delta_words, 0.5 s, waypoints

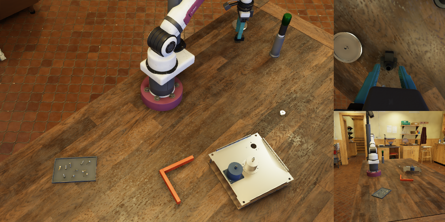R 349 1076 1284, 0 100 0, 4 0 -100, 39. Camera 1880, 1 79 61, 100 -2 0

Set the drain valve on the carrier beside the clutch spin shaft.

R down 24 away 2 ccw 1 tipright 1
